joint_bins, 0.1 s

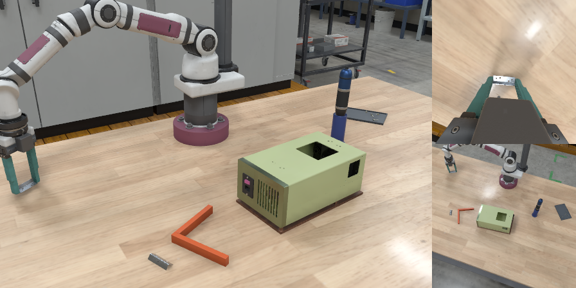R joints 82 63 61 -18 65 -131, 78 -522 21, 0 1 -100, 52 -85 -1, 49. Camera 1120 -579 583, -78 44 -44, 49 87 0

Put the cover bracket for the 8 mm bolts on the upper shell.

124 121 135 126 130 129 132
